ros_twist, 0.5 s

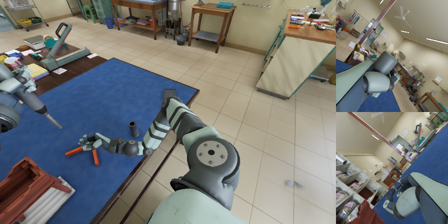R 534 -92 929, 39 89 25, 92 -39 -4, 0, tips 15 33 90, 16 44 92, 6 37 56, -8 35 50. L 532 -140 1232, 4 -100 6, -100 -4 -3, 0, tips 29 -55 86, 17 -33 56, 5 -32 55, -8 -30 50. Base. Head -57 48. Camera 98 -67 1416, 36 -56 -74, -84 -55 0

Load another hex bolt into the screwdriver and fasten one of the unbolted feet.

right_twist: {linear: {x: 0.004, y: 0.022, z: -0.004}, angular: {x: 0.03, y: 0.00, z: 0.00}}
right_gripper: {position: 0.000}
right_thumb: {thumb_x: 0.000, thumb_y: 0.000, thumb_z: 0.000}
right_index: {index_x: 0.000, index_y: 0.000, index_z: 0.000}
right_middle: {middle_x: 0.000, middle_y: 0.000, middle_z: 0.000}
right_ring: {ring_x: 0.000, ring_y: 0.000, ring_z: 0.000}
left_twist: {linear: {x: 0.000, y: 0.000, z: 0.000}, angular: {x: 0.00, y: 0.00, z: 0.00}}
left_gripper: {position: 0.000}
left_thumb: {thumb_x: 0.000, thumb_y: -0.002, thumb_z: -0.003}
left_index: {index_x: 0.000, index_y: 0.000, index_z: 0.000}
left_middle: {middle_x: 0.000, middle_y: 0.000, middle_z: 0.000}
left_ring: {ring_x: 0.002, ring_y: 0.000, ring_z: -0.002}
cmd_vel: {linear: {x: 0.000, y: 0.000}, angular: {z: 0.000}}
head: {pan: 0.00, tilt: 0.00}
